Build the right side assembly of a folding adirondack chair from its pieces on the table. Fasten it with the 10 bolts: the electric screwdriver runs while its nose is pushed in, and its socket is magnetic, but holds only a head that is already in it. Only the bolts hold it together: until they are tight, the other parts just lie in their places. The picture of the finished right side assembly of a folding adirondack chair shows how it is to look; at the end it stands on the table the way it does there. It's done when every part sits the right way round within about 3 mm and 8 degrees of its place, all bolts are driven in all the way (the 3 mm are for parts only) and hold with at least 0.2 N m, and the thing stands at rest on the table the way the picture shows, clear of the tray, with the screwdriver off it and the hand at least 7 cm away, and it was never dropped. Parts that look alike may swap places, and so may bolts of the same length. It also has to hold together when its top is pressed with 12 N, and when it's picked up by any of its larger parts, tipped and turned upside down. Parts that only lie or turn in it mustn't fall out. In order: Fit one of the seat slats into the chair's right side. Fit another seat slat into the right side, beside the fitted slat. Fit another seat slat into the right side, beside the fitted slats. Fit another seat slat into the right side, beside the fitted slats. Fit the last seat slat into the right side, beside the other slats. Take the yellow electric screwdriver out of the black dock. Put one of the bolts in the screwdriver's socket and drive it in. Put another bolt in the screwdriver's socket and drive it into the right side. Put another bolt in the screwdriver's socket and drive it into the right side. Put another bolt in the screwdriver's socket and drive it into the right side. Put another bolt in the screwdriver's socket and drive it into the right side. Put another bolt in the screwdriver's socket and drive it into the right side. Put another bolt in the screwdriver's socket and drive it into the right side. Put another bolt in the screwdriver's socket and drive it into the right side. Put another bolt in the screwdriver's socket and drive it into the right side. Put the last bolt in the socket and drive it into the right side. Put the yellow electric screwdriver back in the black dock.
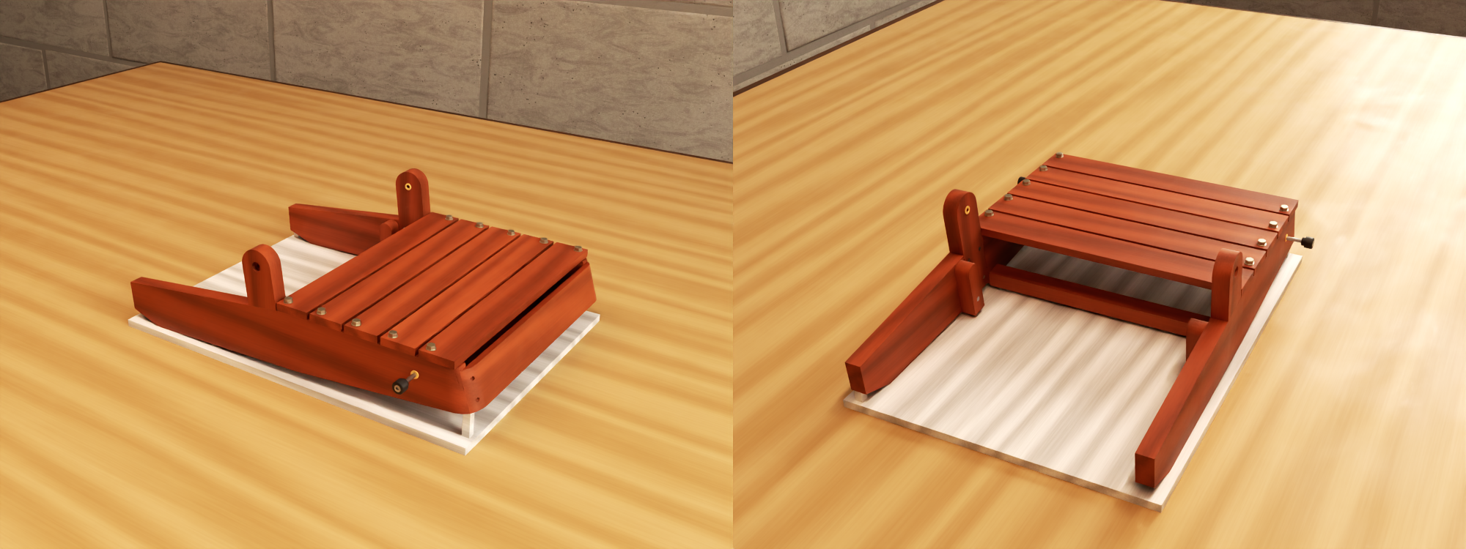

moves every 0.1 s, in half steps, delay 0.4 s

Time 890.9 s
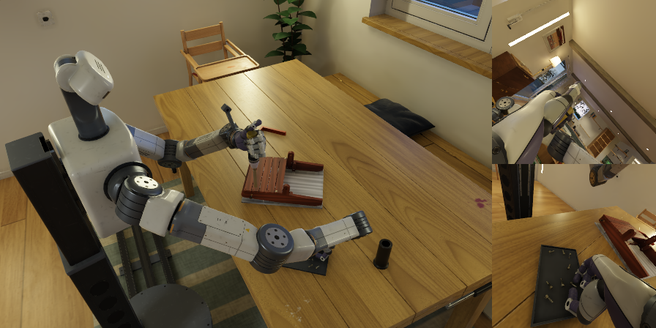C539 R539761442485598486430500572001t518535605i518559607m506543573r490540565l479539559e501688395 L488657460478476406405527515000t568406580i522451587m505455583r489458579l471454575e410717537

Rt500502500i500498500m500500497r500500497l500500498
Rt500503500i500498500m500500497l500500498
Ri501497500m500500497r500501497l500501498
Rt500503499
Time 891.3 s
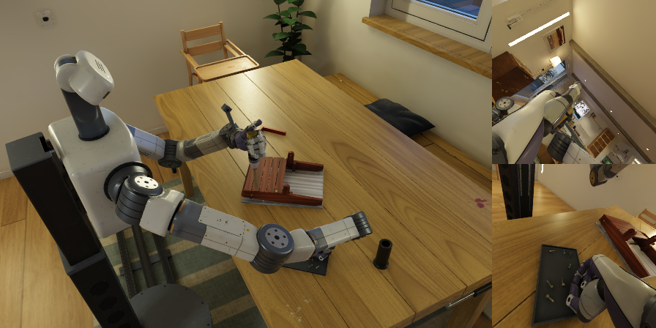C539 R539762442485598486430500572000t518540603i519555605m506543569r490540561l479540555e501688395 L488657460478476406405527515000t568406580i522451587m505455583r489458579l471454575e410717537

Rt500504499i501496499m500501498l500501499
Rr499501499l500501499
Rm500501499
Rm500501499r499501499l500501499
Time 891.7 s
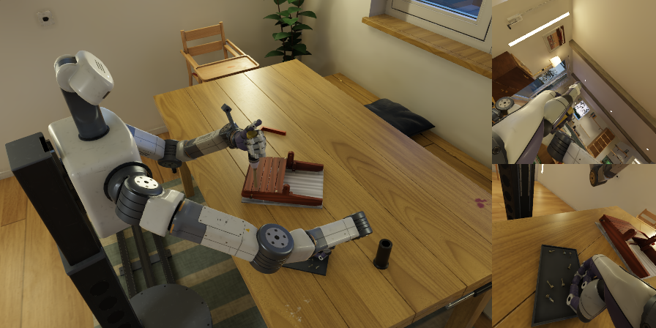C539 R539762442485598486430500572000t518541604i519554606m506543565r491540558l479540553e501688395 L488657460478476406405527515000t568406580i522451587m505455583r489458579l471454575e410717537

Ri500496498r500502499
hold
R498502500
R498498500
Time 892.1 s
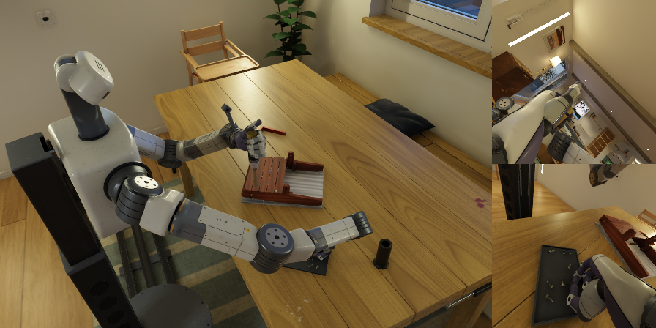C539 R539761442485598486430500572000t518541605i520554607m506544563r490542556l478541551e501688395 L488657460478476406405527515000t568406580i522451587m505455583r489458579l471454575e410717537

R498494500
R500486500
R500476500
R500468500
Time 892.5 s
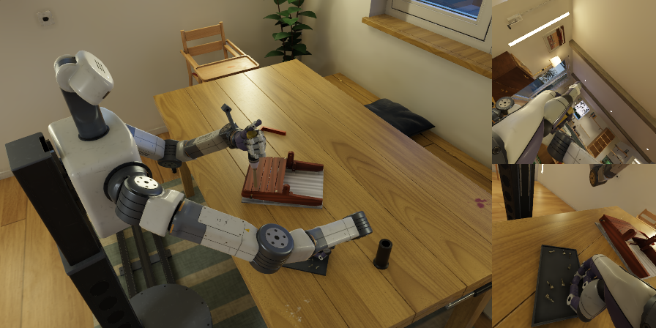C539 R539761442485598486430500572000t518541605i519554607m506545563r490543556l478542551e501688395 L488657460478476406405527515000t568406580i522451587m505455583r489458579l471454575e410717537

R500464500
R500466500
R500474500
R498484500
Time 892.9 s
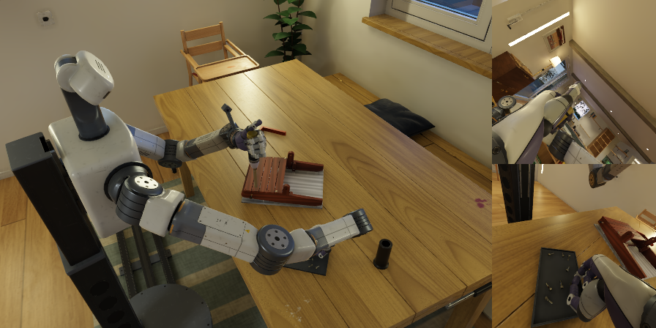C539 R538758442485598486430500572000t518541605i519554607m506545563r490543556l478542551e501687393 L488657460478476406405527515000t568406580i522451587m505455583r489458579l471454575e410717537

hold
hold
hold
hold
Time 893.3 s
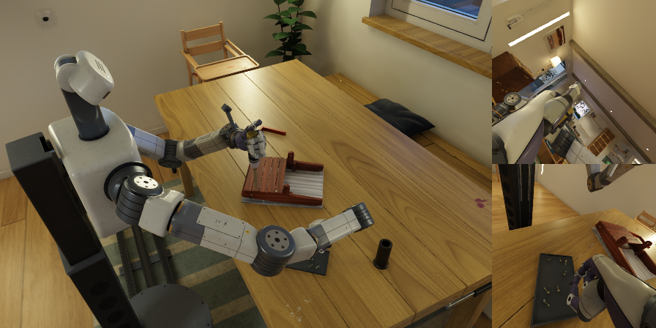C539 R538752442485598486430500572000t518541605i519554607m506545563r490543556l478542551e502685391 L488657460478476406405527515000t568406580i522451587m505455583r489458579l471454575e410717537

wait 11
Rt501505497
hold
hold
hold
hold
hold
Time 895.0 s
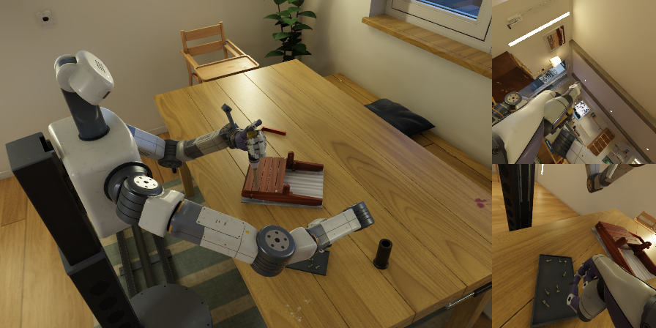C539 R538752442485598486430500572000t518541605i519554607m506545563r490543556l478542551e502685390 L488657460478476406405527515000t568406580i522451587m505455583r489458579l471454575e410717537

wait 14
Rt501506496i501495497
R498498502500504500500t501510494i502491495m500500501r500500501l500500501
R495494505498508502500t501512493i502489494
R487486506497514507500i502489493
R481480509498520511500t501513492r500500499l500500499
R478474512496528513500m500500499
R474472515496534515500i501488493
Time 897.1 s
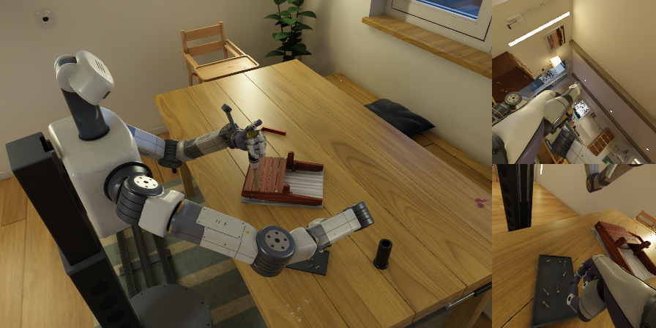C539 R538752442485598486431500573000t518541605i519554607m506545563r490543556l478542551e502685390 L488657460478476406405527515000t568406580i522451587m505455583r489458579l471454575e410717537

R472468515494536515500t502512492e492488463
R470468515494536515500
R470468515494536515500
R468468516495538517500
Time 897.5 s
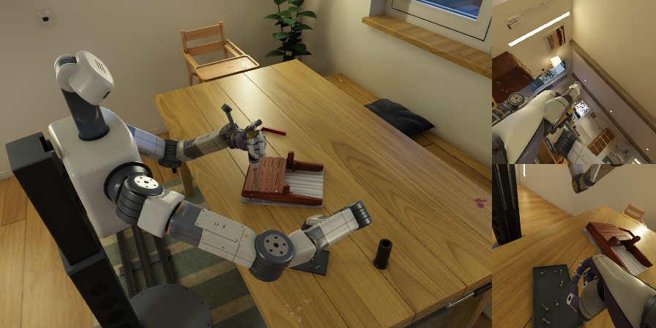C539 R534747445475596487444497582000t518541605i520554607m506545563r490543556l478542551e501684387 L488657460478476406405527515000t568406580i522451587m505455583r489458579l471454575e410717537

R468468518495538517500
R468466518497536517500t502513491
R468468518496536515500
R470470517494536515500
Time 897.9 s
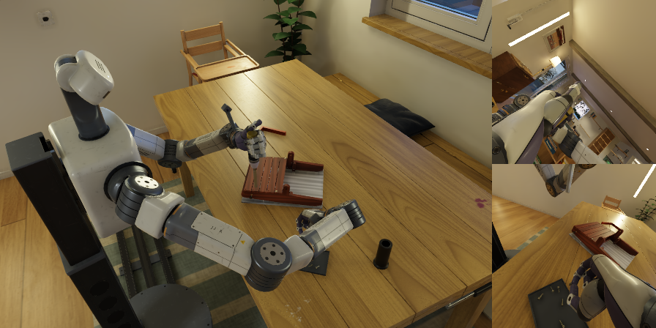C539 R528741448463592491466496594000t518541606i520553607m506545562r490543556l478542551e499682379 L488657460478476406405527515000t568406580i522451587m505455583r489458579l471454575e410717537

R470470517494538515500
R468470516495538517500
R466470514497536517500e483474462
R466468516497536517500
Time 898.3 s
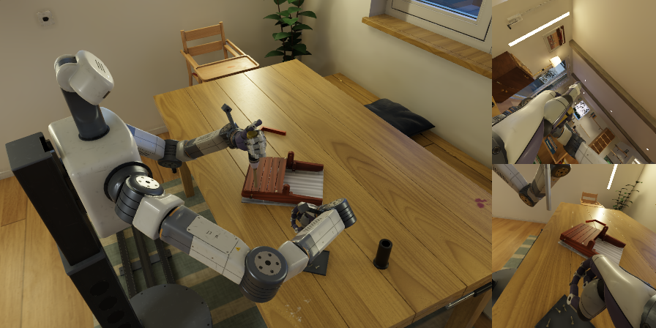C539 R521734452452587499491497600000t518541606i520553607m506545562r490543556l478542551e496680371 L488657460478476406405527515000t568406580i522451587m505455583r489458579l471454575e410717537

R468468516494536515500
R468468516494538515500
R468468516494538515500
R466466516495536517500
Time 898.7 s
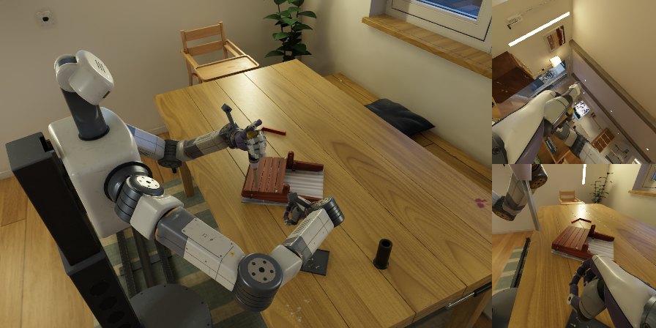C539 R514728455443582509517501599000t518541606i520553607m506545562r490543556l478542551e493676364 L488657460478476406405527515000t568406580i522451587m505455583r489458579l471454575e410717537

R466466514495536517500
R466468514497536517500
R472472513496532513500
R476476512496526511500
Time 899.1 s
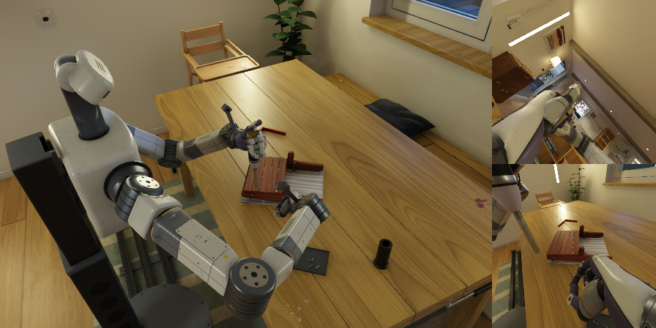C539 R508722459438576521541508591000t518541606i520553607m506545562r490543556l478542551e489671357 L488657460478476406405527515000t568406580i522451587m505455583r489458579l471454575e410717537

R483484509497518509500t503513491
R489490504499512506500
hold
R498498500
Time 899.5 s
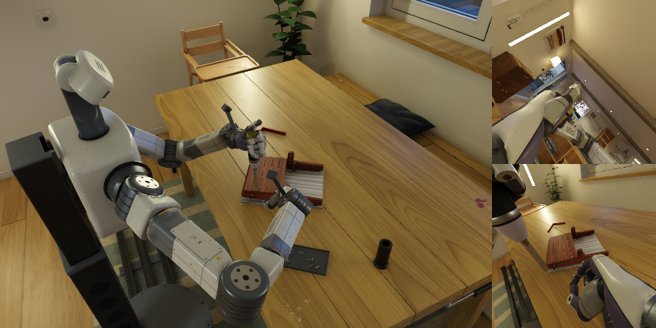C539 R502715462437570533559515579000t518541606i520553607m506545562r490543556l478542551e486667352 L488657460478476406405527515000t568406580i522451587m505455583r489458579l471454575e410717537

hold
hold
hold
hold
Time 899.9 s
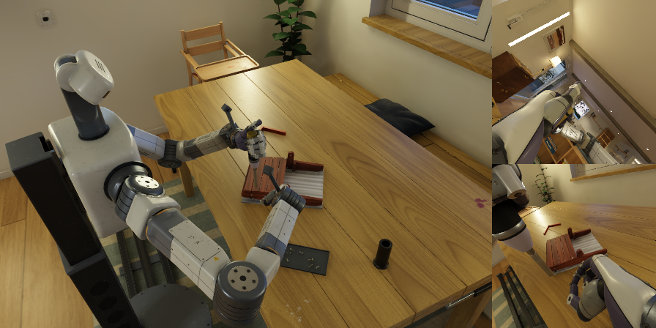C539 R500713463437568537564518574000t518541606i520553607m506545562r490543556l478542551e484665350 L488657460478476406405527515000t568406580i522451587m505455583r489458579l471454575e410717537

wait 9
R498500500498500502500
R498500500499498504500
R498500502500496510500
R501500506501494516500
R499502508498492525500
R499504508497490531500
R500506510498486537500
R500506510498486537500
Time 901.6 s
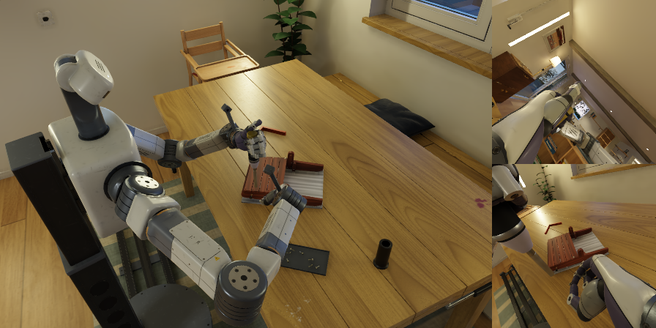C539 R499713463435567536563521575000t518541606i520553607m506545562r490543556l478542551e485666351 L488657460478476406405527515000t568406580i522451587m505455583r489458579l471454575e410717537

R498504511498486539500
R498504511498486537500e523524541
R496504511500486538500
R496504511498488537500
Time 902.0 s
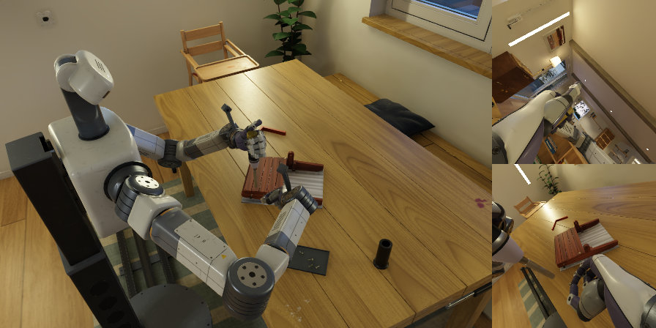C539 R499713465420552530552533579000t518541606i520553607m506545562r490543556l478542551e489670357 L488657460478476406405527515000t568406580i522451587m505455583r489458579l471454575e410717537

R494506511498488537500i502489493
R495506509498486537500
R495508509498486539500t503513491
R496506511498486539500
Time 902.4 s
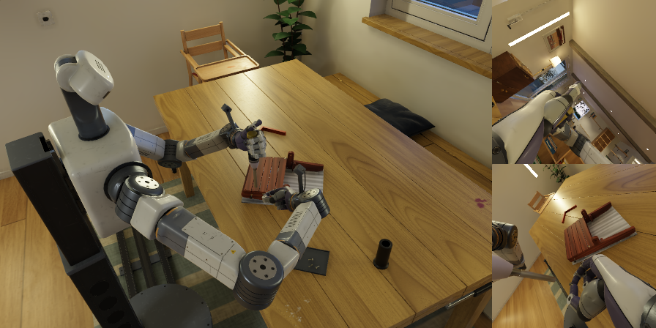C539 R498713466407530522534545583000t518541606i520553607m506545562r490543556l478542551e494676365 L488657460478476406405527515000t568406580i522451587m505455583r489458579l471454575e410717537

R494506511498486539500
R494506511498486539500
R491504510498488537500e495546543
R487500508499488533500e490548534
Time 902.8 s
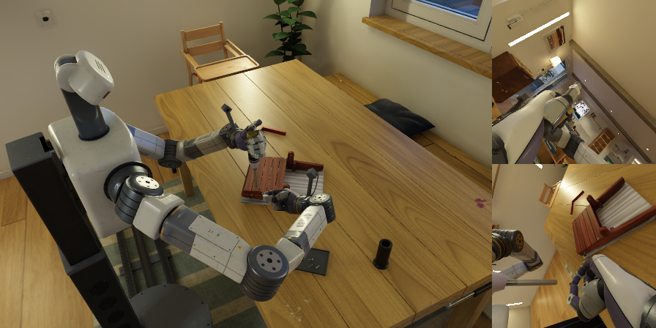C539 R497714468401505513513552584000t518541606i519553607m506545562r490543556l478542551e497682374 L488657460478476406405527515000t568406580i522451587m505455583r489458579l471454575e410717537

R483496505498490527500
R480490503499492518500
R482486503500496512500e492512501
R486492502
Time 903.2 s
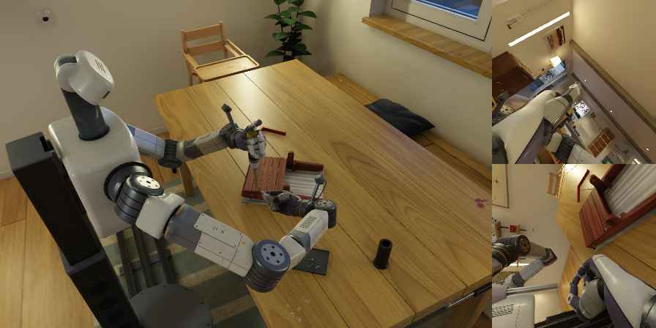C539 R496714470402479504491554584000t519541606i519553607m506545562r490543556l478542551e497690384 L488657460478476406405527515000t568406580i522451587m505455583r489458579l471454575e410717537

R492496501e491512497
hold
Re494512499
hold
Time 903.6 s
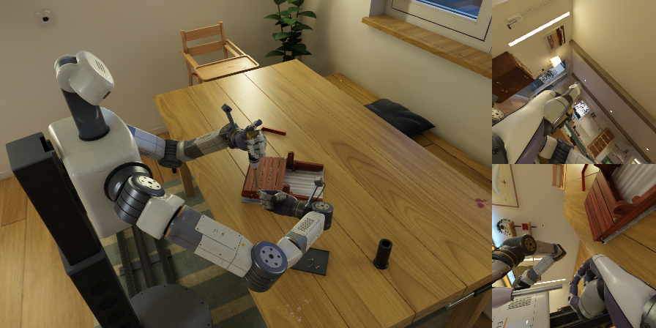C539 R492712471406465499479553583000t519541606i519553607m506545562r490543556l478542551e496695386 L488657460478476406405527515000t568406580i522451587m505455583r489458579l471454575e410717537

hold
hold
hold
hold
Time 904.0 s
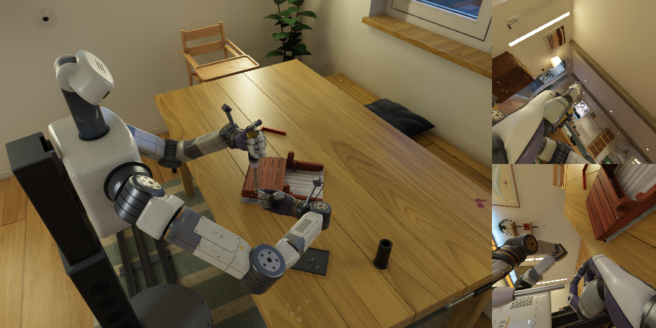C539 R492711471407464499479552583000t519541606i519553607m506545562r490543556l478542551e495697386 L488657460478476406405527515000t568406580i522451587m505455583r489458579l471454575e410717537

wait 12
R498498500
R498494500502502500500
R498490500
R498490500
R498492498
R500494498
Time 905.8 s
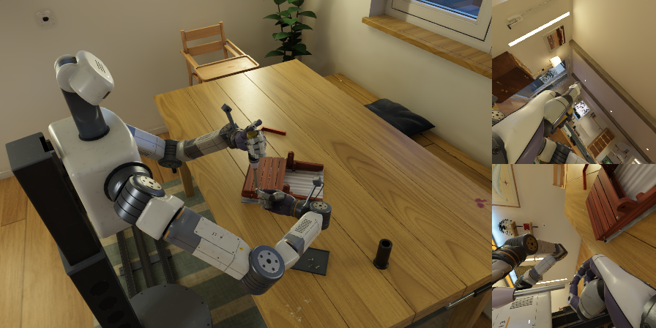C539 R491711471407464499479552583000t519541606i519553607m506545562r490543556l478542551e494697386 L488657460478476406405527515000t568406580i522451587m505455583r489458579l471454575e410717537

R500494498
hold
R500496500502500500500
hold
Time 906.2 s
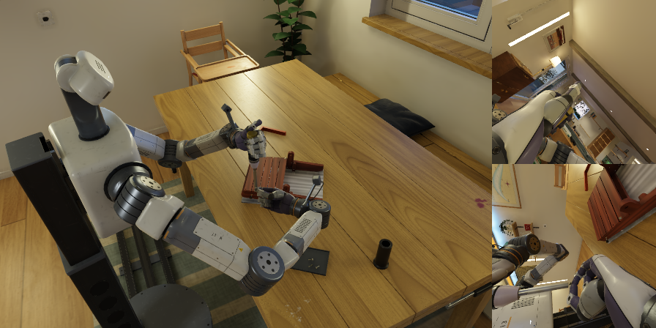C539 R491709471407464499480552583000t519541606i519553607m506545562r490543556l478542551e494697385 L488657460478476406405527515000t568406580i522451587m505455583r489458579l471454575e410717537

hold
hold
hold
Rt501513491
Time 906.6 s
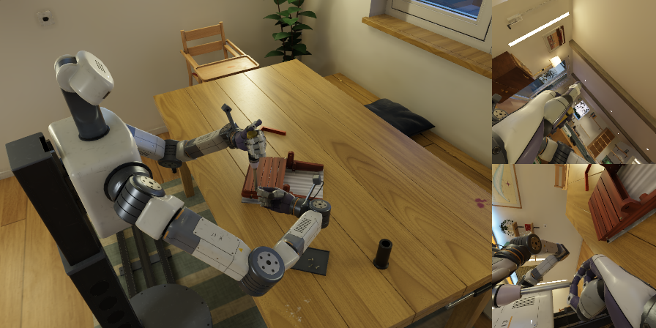C539 R491708471407464499480551584000t519541606i519553607m506545562r490543556l478542551e494697385 L488657460478476406405527515000t568406580i522451587m505455583r489458579l471454575e410717537

hold
R500498500508500499500
R500498500522500496500
R498498500530500497500
R498500502534500496500
R500500502534500494500
R500500502534500494500
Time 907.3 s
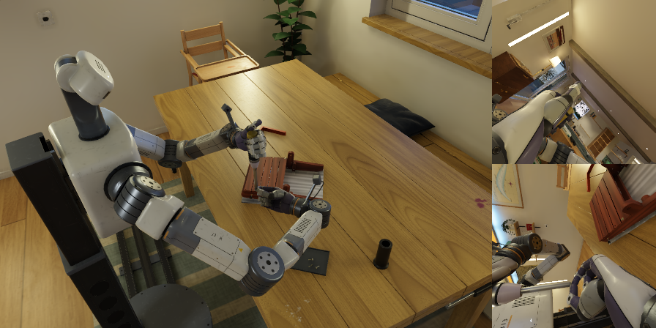C539 R491708471406465498480548585000t519541606i519553607m506545562r490543556l478542551e494697385 L488657460477476406405528516000t568406580i522451587m505455583r489458579l471454575e410717537

R500498500532502495500
R498498500532500497500
R498498500524500498500
R498498500512500498500
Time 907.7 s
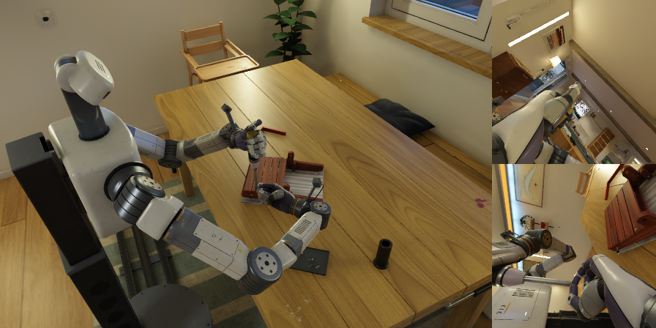C539 R491709471405469490481528594000t519541606i519553607m506545562r490543556l478542551e493701388 L488657460478476406405528515000t568406580i522451587m505455583r489458579l471454575e410717537

hold
hold
hold
L500500502
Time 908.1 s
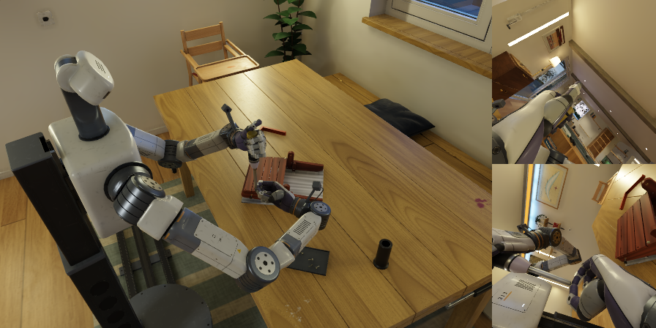C539 R491709471405473485482511598000t519541606i519553607m506545562r490543556l478542551e491704391 L488657459477475406405528515000t568406580i522451587m505455583r489458579l471454575e410717537

R500498500500502500500t501513490
R500498498500516500500
R499498496500530500500e471512450
R497498494500538500500e459520438
R497498496500538500500e455522441
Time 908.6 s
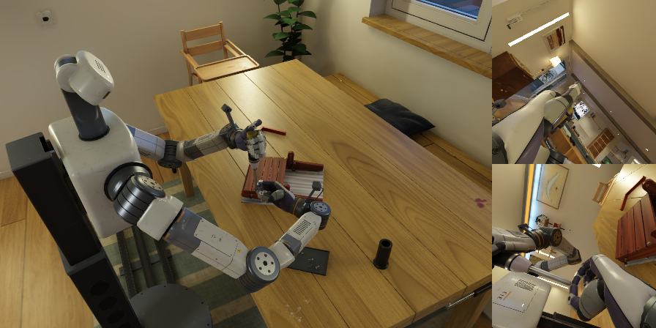C539 R491709471405474486482511598000t519541606i519553607m506545562r490543556l478542551e491704391 L488657460478475406405527515000t568406580i522451587m505455583r489458579l471454575e410717537

R498498498500526500500
hold
R500500500
hold
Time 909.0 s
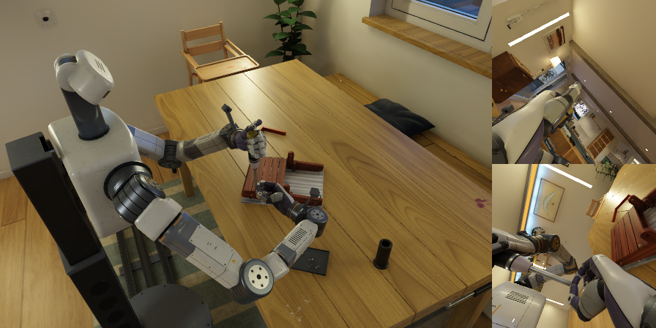C539 R491709471404474504501511599000t518541606i519553607m506545562r490543556l478542551e487706384 L488657460478475406405527515000t568406580i522451587m505455583r489458579l471454575e410717536

hold
hold
R498498500504500497500
R501498504513502494500e490520514
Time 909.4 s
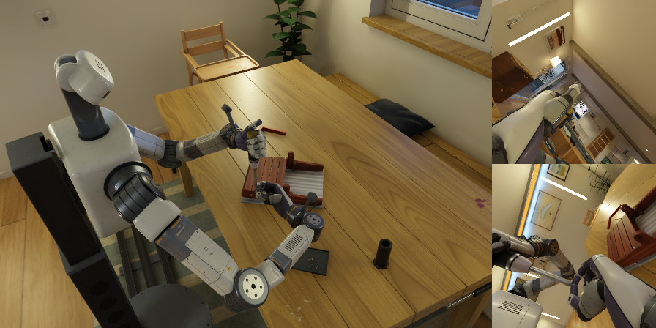C539 R491709471404474512509511599000t518541606i519553607m506545562r490543556l478542551e483708379 L488657460478475406405527515000t568406580i522451587m505455583r489458579l471454575e410717537

R503496506521502490500e484532527
R503498506523500490500
R503498504517500493500e490520524
R500498502510500496500
hold
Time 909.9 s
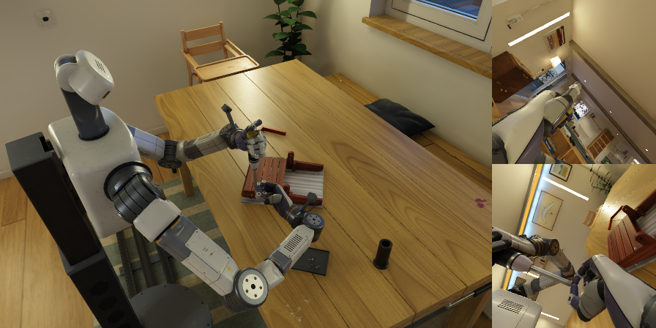C539 R491709471404475511510507599000t518541606i519553607m506545562r490543556l478542551e483709380 L488657460478475406405527515000t568406580i522451587m505455583r489458579l471454575e410717537

R500500500i502490494e495506505
R500502500
hold
hold
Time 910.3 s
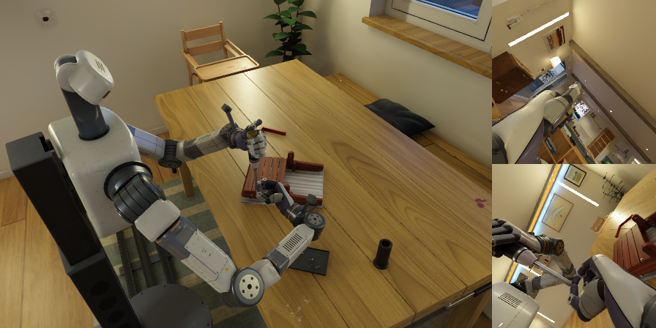C539 R491709472403479509510495599000t518541606i519553607m506545562r490543556l478542551e481714384 L488657460478475406405527515000t568406580i522451587m505455583r489458579l471454575e410717537

hold
hold
hold
hold
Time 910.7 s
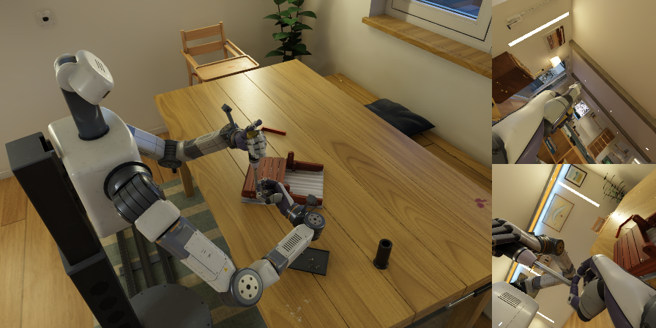C539 R491709472403479509510494599000t518541606i520553607m506545562r490543556l478542551e480715385 L488657460478476406405528515000t568406580i522451587m505455583r489458579l471454575e410717537

Rt502514490
hold
R500502500
L500498500502500502500
hold
L498498500
hold
R500500500
hold
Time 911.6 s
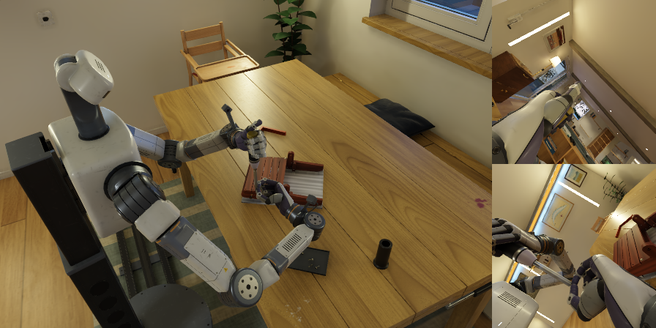C539 R491709472403479509510495599000t518541606i520553607m506545562r490543556l478542551e480715385 L489657460478475406405527516000t568406580i522451587m505455583r489458579l471454575e410717537

R500500500
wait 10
R500502500t502509494i501494497
Rt500502499i500499499
Rt500498500i500502500
Rt500496500i500504500
Rt500491500i499508500m500499502r500499501l500499501
Rt499492500i498507500m500499506r500499502l501497503
